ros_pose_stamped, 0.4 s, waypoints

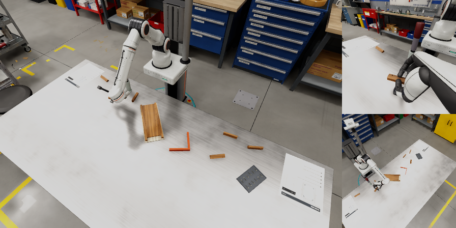R 549 -107 827, 12 -48 -87, -97 -25 0, 0, tips 24 51 155, 26 81 157, 9 63 92, -14 60 82, -31 58 74. Base. Camera 1157 757 1847, -53 -33 -78, -52 86 0
pose: {position: {x: 0.5489, y: -0.1067, z: 0.8275}, orientation: {x: 0.763, y: -0.593, z: 0.201, w: 0.158}}
gripper: {position: 0.0000}
thumb: {thumb_x: 0.0240, thumb_y: 0.0514, thumb_z: 0.1550}
index: {index_x: 0.0260, index_y: 0.0807, index_z: 0.1570}
middle: {middle_x: 0.0093, middle_y: 0.0631, middle_z: 0.0916}
ring: {ring_x: -0.0139, ring_y: 0.0600, ring_z: 0.0815}
little: {little_x: -0.0308, little_y: 0.0584, little_z: 0.0745}
base: {forward: 0.0000, left: 0.0000, turn_left: 0.000}

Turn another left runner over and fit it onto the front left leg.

pose: {position: {x: 0.5607, y: -0.0102, z: 0.8285}, orientation: {x: 0.801, y: -0.544, z: 0.205, w: 0.140}}
thumb: {thumb_x: 0.0244, thumb_y: 0.0554, thumb_z: 0.1533}
index: {index_x: 0.0259, index_y: 0.0770, index_z: 0.1553}
middle: {middle_x: 0.0093, middle_y: 0.0632, middle_z: 0.0915}
ring: {ring_x: -0.0141, ring_y: 0.0595, ring_z: 0.0816}
little: {little_x: -0.0300, little_y: 0.0577, little_z: 0.0748}
base: {forward: 0.0000, left: -0.0001, turn_left: 0.000}
